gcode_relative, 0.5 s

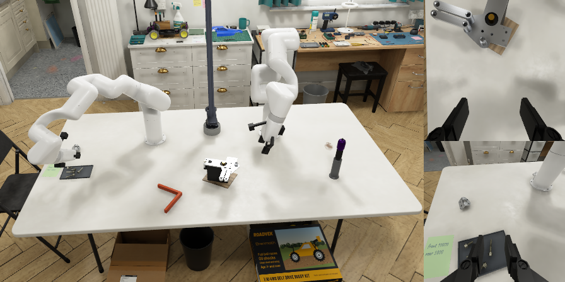R 343 -693 888, -77 23 -59, 25 97 5, 34. L 431 217 955, 0 -29 -96, -100 0 0, 80. Camera 1769 -90 1938, -82 4 -58, 6 100 -2

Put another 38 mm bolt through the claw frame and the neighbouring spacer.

T1 G91 G1 X-2.6 Y-5.2 Z1.0 A-2.3 B0.7 C-1.2 S34.2
T2 G91 G1 X0.0 Y0.1 Z0.0
